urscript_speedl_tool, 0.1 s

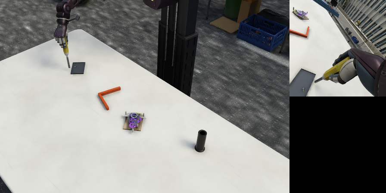R -446 978 1531, 2 100 -7, -16 -7 -98, 22, tips 14 14 104, 20 47 105, 6 49 105, -8 36 47, -18 35 43. Base. Camera 1164, 0 66 75, 100 -1 0

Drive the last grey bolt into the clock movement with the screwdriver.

speedl(in_tool([0.027, -0.056, 0.004, 0.00, 0.00, 0.00]), a=5)
rq_move(233)
set_thumb([0.000, 0.000, 0.000])
set_index([0.000, 0.000, 0.000])
set_middle([0.000, 0.000, 0.000])
set_ring([0.000, 0.000, 0.000])
set_little([0.000, 0.000, 0.000])
set_base([0.000, 0.000, 0.00])
